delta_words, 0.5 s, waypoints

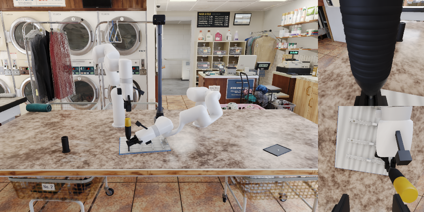R -193 358 1260, 1 100 0, 32 -1 -95, 60. L -172 561 1191, -89 30 -34, -36 1 93, 10. Camera 627, 0 27 96, 100 0 0

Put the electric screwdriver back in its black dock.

R right 2 up 16 near 20 cw 38 L right 0 tipaway 0 close 10
